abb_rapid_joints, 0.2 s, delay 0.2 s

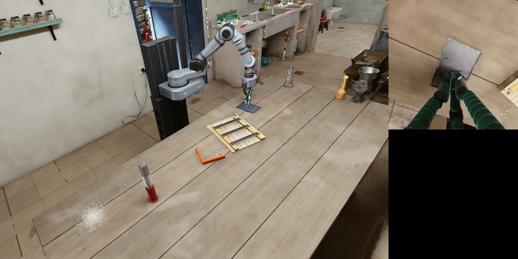R joints -64 32 38 114 -8 33 137, 421 326 805, 0 0 -100, 92 -39 0, 10. Torso joints 708. Base. Camera 1296 -894 1657, -64 51 -58, 67 73 -10
MoveAbsJ [-64.2,31.9,38.2,113.7,-8.5,32.7,136.7], vmax, fine, tool0;
g_MoveTo 10.0;
Set_torso [708.2];
Set_base [0.0,0.0,0.0];

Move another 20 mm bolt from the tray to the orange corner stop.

MoveAbsJ [-63.7,31.4,42.4,112.9,-7.4,28.7,134.1], vmax, fine, tool0;
